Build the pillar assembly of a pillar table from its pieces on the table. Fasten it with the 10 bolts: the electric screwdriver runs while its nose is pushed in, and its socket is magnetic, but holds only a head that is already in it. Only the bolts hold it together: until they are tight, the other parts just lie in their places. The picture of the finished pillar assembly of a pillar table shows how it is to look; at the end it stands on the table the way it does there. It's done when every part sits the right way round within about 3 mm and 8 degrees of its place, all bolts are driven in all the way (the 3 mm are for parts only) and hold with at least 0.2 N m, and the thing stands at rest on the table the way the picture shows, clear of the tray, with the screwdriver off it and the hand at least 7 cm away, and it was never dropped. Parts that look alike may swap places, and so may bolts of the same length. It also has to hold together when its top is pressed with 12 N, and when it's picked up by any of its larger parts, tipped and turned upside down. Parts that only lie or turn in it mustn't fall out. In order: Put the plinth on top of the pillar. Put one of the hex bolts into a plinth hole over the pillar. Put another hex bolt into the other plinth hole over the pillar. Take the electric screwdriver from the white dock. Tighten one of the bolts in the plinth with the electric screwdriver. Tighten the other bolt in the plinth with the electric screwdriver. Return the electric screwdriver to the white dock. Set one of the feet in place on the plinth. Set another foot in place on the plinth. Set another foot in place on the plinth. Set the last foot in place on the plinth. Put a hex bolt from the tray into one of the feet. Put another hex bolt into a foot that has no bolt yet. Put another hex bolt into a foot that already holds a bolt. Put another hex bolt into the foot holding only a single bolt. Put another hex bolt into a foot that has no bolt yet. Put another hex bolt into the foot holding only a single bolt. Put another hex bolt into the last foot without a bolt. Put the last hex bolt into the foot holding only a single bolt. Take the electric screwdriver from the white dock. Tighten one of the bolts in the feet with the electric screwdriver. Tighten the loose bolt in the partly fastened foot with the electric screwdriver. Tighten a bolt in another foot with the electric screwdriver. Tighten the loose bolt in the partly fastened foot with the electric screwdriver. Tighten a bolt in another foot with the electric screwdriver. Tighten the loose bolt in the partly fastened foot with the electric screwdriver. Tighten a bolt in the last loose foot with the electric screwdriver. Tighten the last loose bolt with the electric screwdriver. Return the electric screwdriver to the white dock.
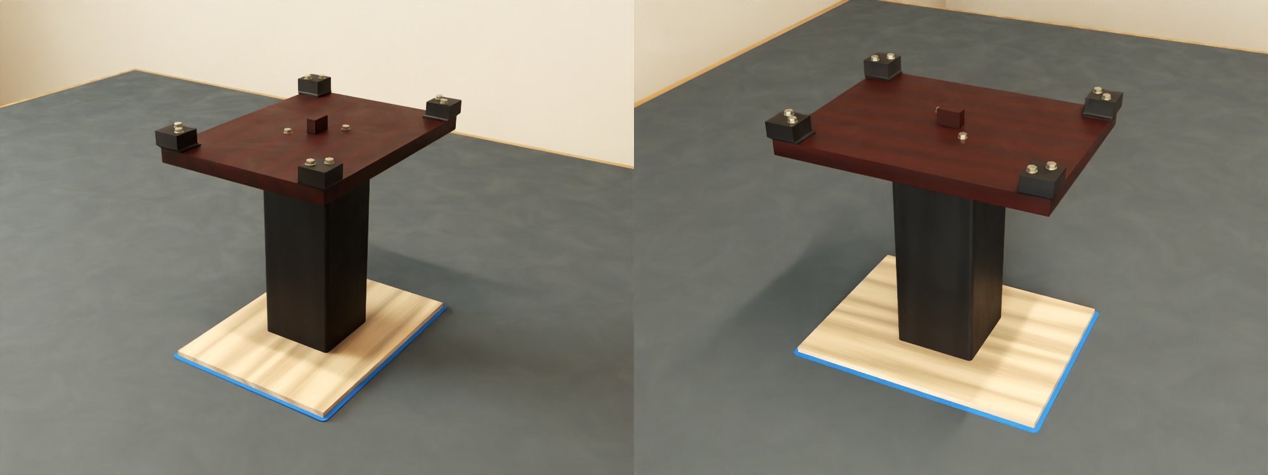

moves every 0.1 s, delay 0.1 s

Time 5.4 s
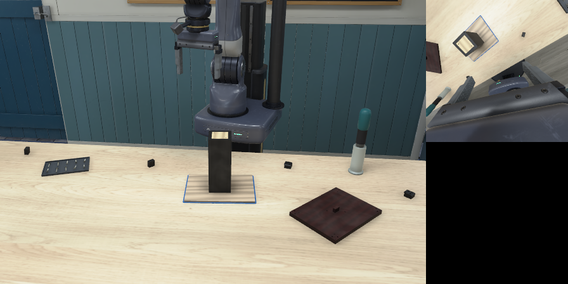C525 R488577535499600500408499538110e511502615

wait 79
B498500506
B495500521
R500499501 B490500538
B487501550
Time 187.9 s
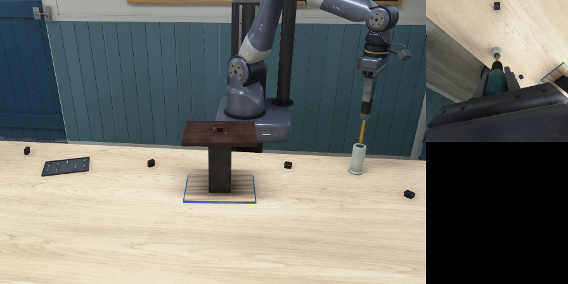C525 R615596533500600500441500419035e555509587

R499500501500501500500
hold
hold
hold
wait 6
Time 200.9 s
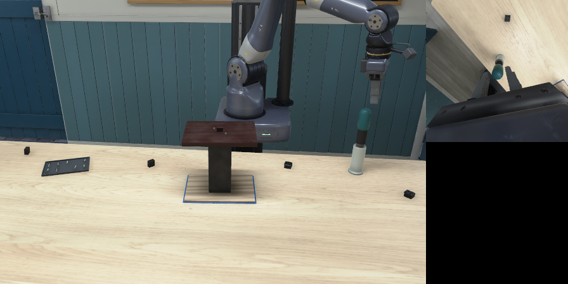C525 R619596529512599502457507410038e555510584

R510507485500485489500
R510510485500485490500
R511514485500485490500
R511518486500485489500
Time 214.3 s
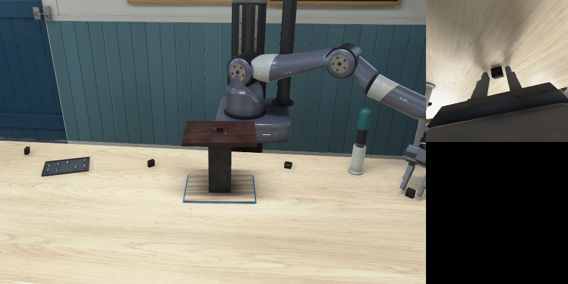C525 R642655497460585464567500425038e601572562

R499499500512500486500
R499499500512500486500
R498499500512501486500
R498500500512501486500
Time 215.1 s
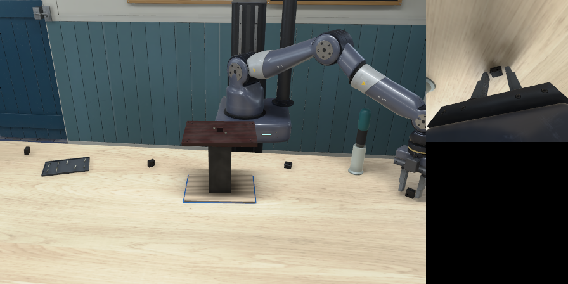C525 R641655496500600499566500425038e587560551

R500499500512500486500
R500499500512500486500
R499498501512500486500
R499499501512500486500
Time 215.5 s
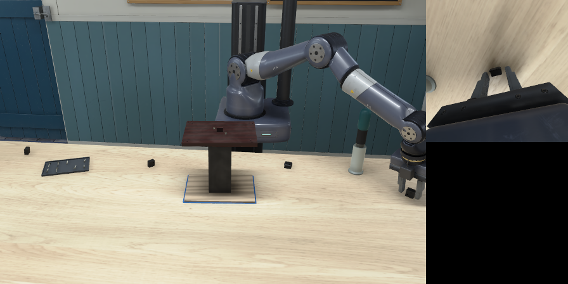C525 R642655496521596518566500425038e581562545

R499499500511500487500
R499500500509500490500
R499501501506500492500
R499501500504501495500
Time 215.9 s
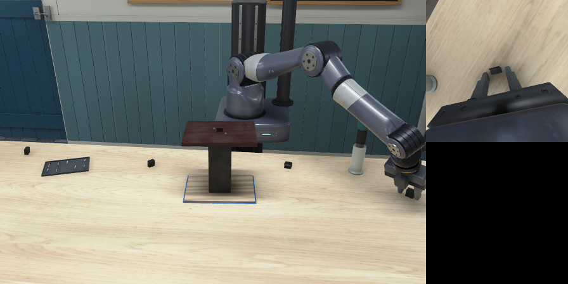C525 R642656496538587533566500425038e576567539

R499501501
hold
hold
R499499501500500500462
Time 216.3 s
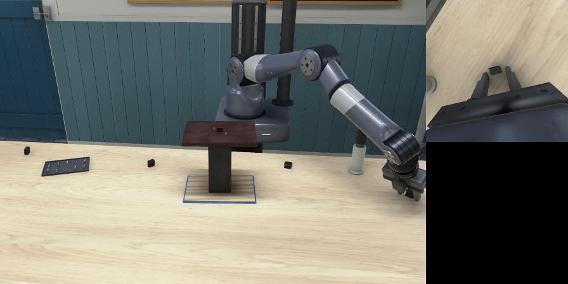C525 R642656496542584536565500424038e575568538

hold
hold
hold
hold
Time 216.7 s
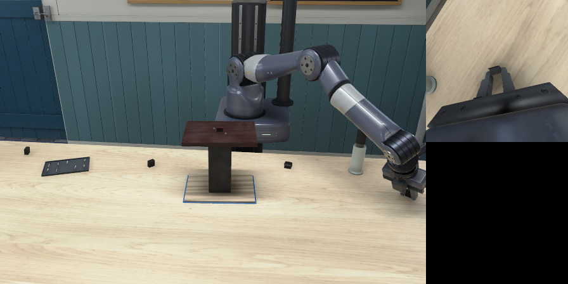C525 R642657496541584536565500424022e575568538

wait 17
R499496500
R499494500
R497489501
R495484501499500501500
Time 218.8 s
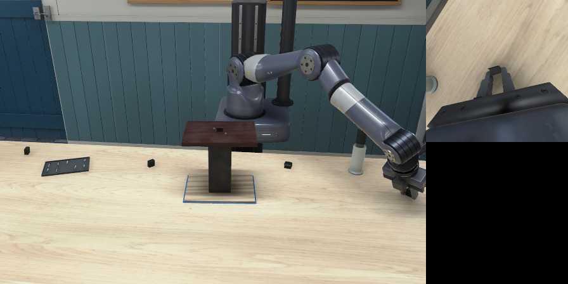C525 R641655496541584536565500424022e575568538

R487479501498501504500
R477476501498502506500
R465476501497503509500
R456478501496504512500
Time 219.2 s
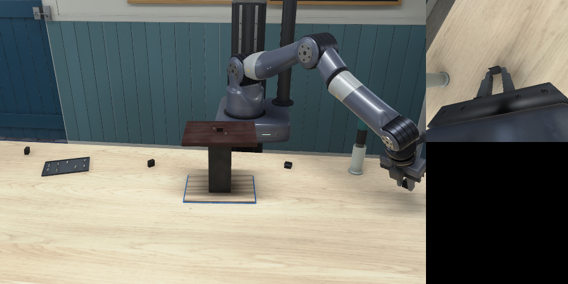C525 R636647496538586533564501423022e573558540

R452479501496505513500
R450478501496505513500
R449478500495505514500
R449479499495505514500
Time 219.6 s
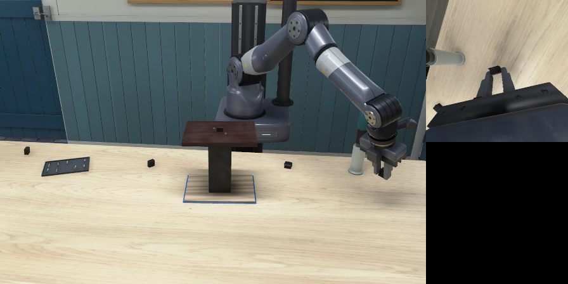C525 R616638496524594525557507418022e565542546

R449479498496504514500
R448477497496504514500
R448478498496505514500
R447479499495505514500
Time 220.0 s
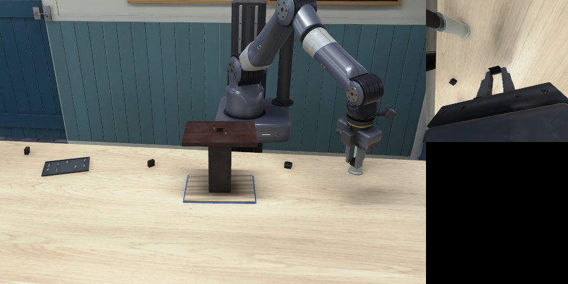C525 R594628495506598517549512414022e557531552

R450480501495505514500
R452478501495505514500
R453478501496505513500
R451478500496505513500
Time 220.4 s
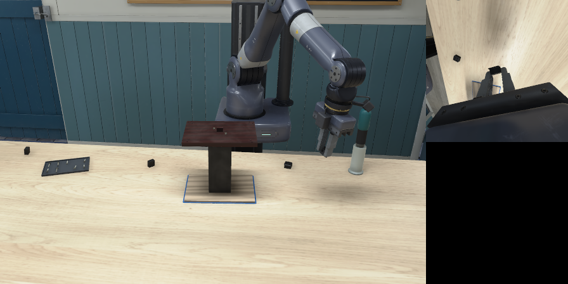C525 R572619495487599510539514409022e550523558

R450478500495505514500
R450478499495505514500
R450479498496505514500
R449479497496505514500
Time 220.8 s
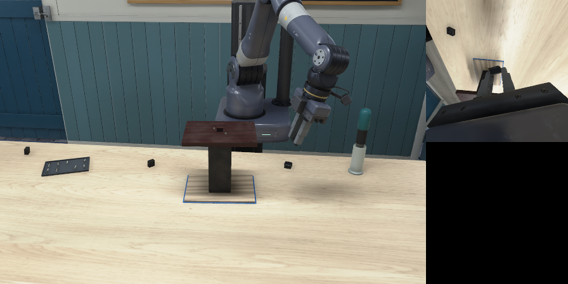C525 R551610494469595505530515406022e544517563

R448482499495505514500
R449485500495505514500
R447488499495505515500
R445491498495506515500
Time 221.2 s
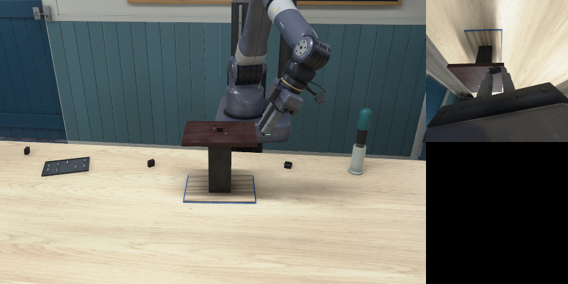C525 R529602493451587502519513403022e539514566

R445495499495506514500
R445498500495505515500
R446501501495505515500
R448502501495506515500
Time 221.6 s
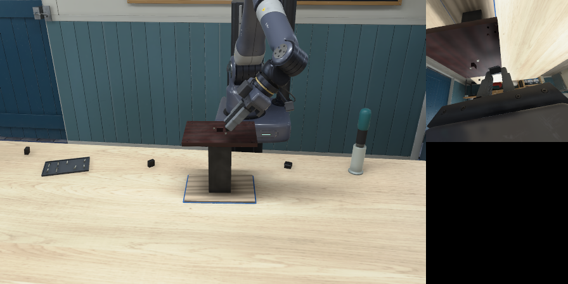C525 R505599493433574501508509401022e534514566

R452504500495505514500
R456507499496504512500
R466509500497503509500
R479510501498502506500
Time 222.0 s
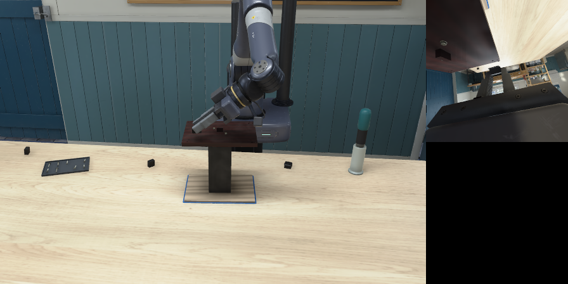C525 R484601493420560502500502400022e529517561

R489508501
R496506500499501501500
hold
R500501501
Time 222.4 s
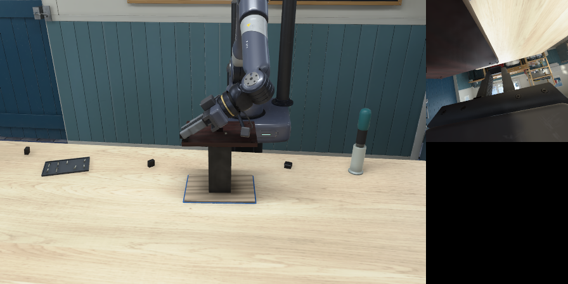C525 R478605493417555502497500400022e527520557

R500500501
hold
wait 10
R500501500
R500503500
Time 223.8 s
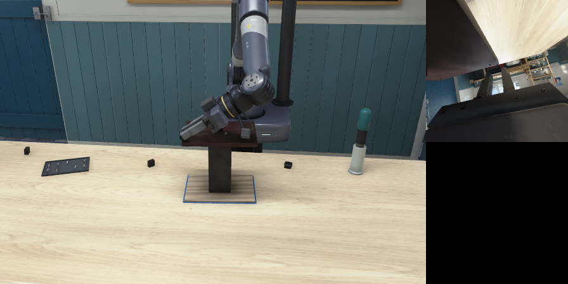C525 R478605493417555502497500400022e527520557

R500503501
R500503501
R499504501
R499503501
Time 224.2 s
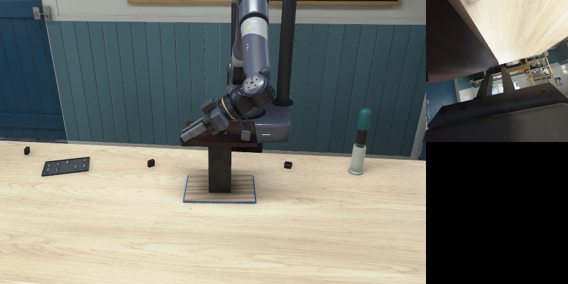C525 R478607492417555502497500400022e527520556

hold
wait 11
R500501501500500500515
hold
hold
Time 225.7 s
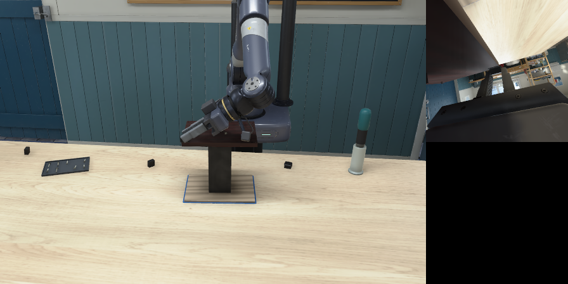C525 R478607492416555502497500400027e527521556

R499499500
hold
hold
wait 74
R501498501
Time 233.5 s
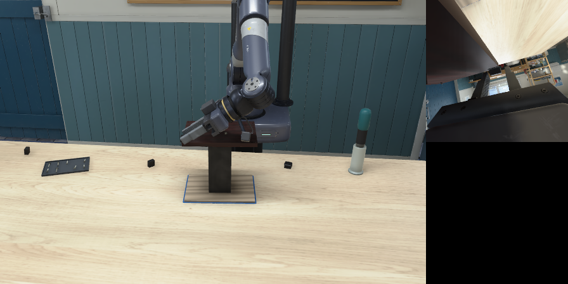C525 R478607492416555502497500400037e527521556

R502495502
R503490502
R503485502
R501483503499501500500
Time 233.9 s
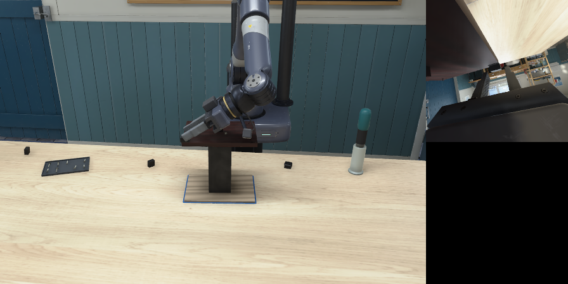C525 R479605493416555502497500400037e528520557

R497485505497503500504
R489491508493506499500
R480496511490509499500
R473500514489511500497
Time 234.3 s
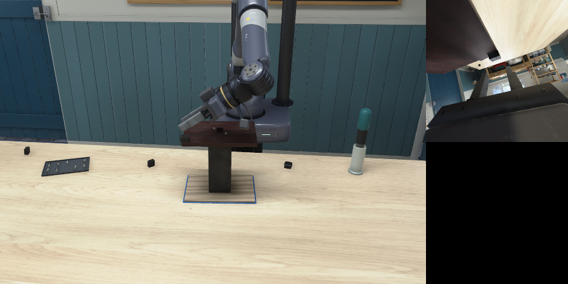C525 R476599495417556503491492401041e527517561

R469503516487513500500
R467504516486513499500
R466503516486513499500
R467502517487513500500
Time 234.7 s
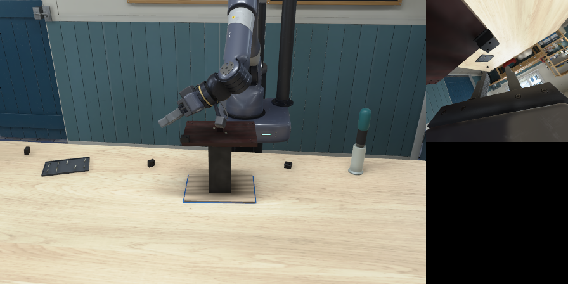C525 R463601501419558508472473408038e521516563

R468503518487513500500
R469505518487512500500
R470505517487512500500
R470506517487513499500
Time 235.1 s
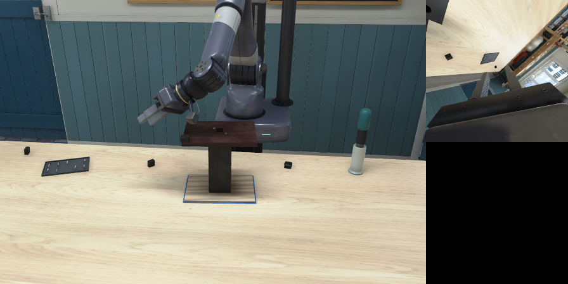C525 R448603509421560512456456422038e514515565

R469508517486513499500
R468510517486512500500
R468511518487512500500
R469511518487513500500
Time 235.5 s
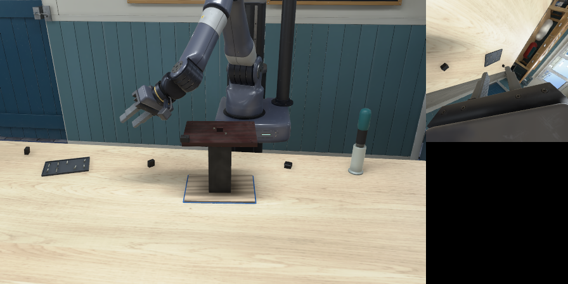C525 R434607516424563514442443442038e507516567

R469510517486513500500
R469511516486512499500
R469512516487512499500
R469512515487513500500
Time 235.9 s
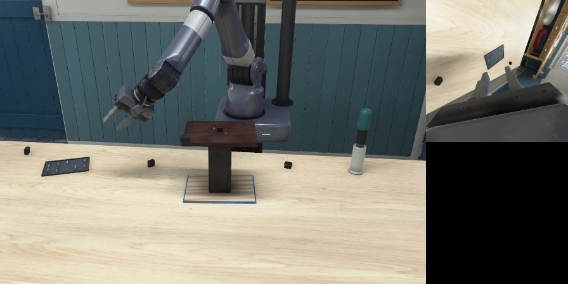C525 R420612524427567515432434468038e500517568

R469511516486513500500
R468511517486513500500
R467510517486513500500
R468512516487512499500
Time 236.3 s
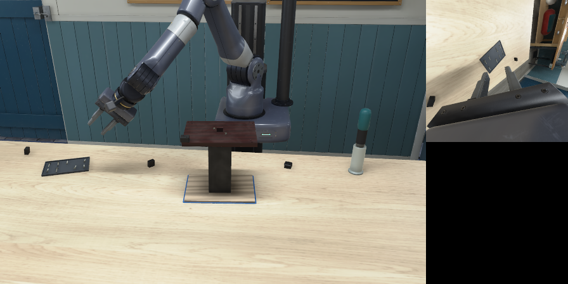C525 R406617531431571514428430496038e491521570

R468513516487512499500
R469513516487512500500
R468512516486513500500
R468511516486513500500
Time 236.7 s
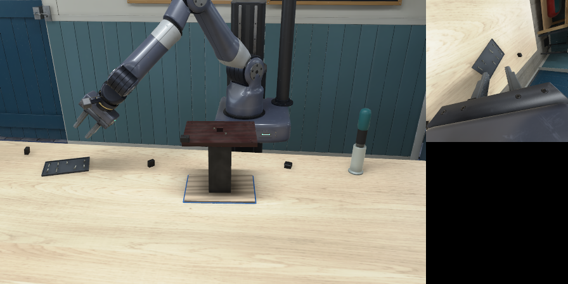C525 R392623538434574513429433524038e481525572

R468510516487512500500
R470509516487512500500
R470511516486512500500
R469512517486513499500
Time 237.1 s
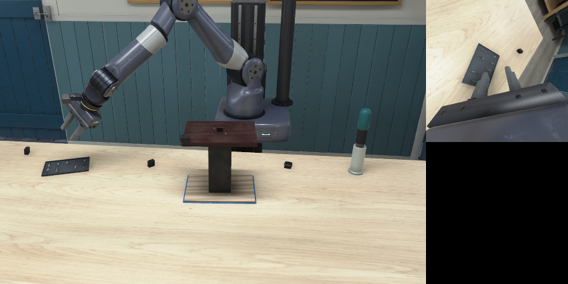C525 R378628545437577509436442550038e472530575

R469510516487513499500
R470509514487512500500
R470510514486512500500
R469511516486513500500
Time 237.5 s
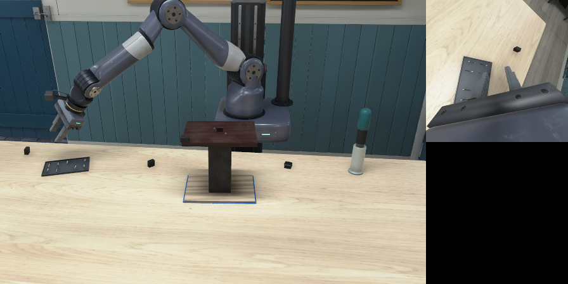C525 R364634551439579505447455572038e463538578

R469511517487513500500
R469511517487512500500
R468511517486512500500
R467511517486512500500
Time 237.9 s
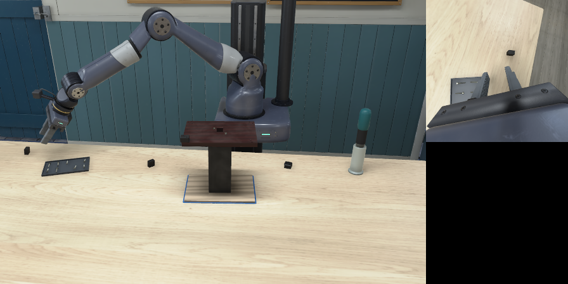C525 R349639559440580500463472589038e454547583

R469511516487512500500
R472511515488512500500
R474511515488511500500
R479511513490509500500
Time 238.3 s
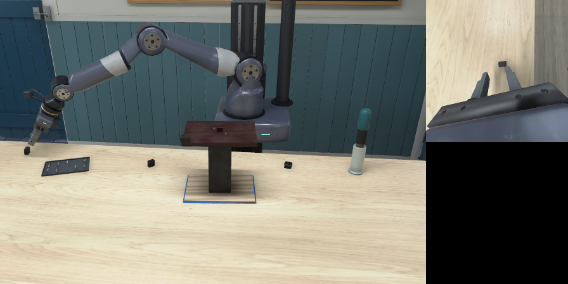C525 R336645566441580496481491598038e445560588

R486511509493506500500
R492508505496503500500
R497506501
hold
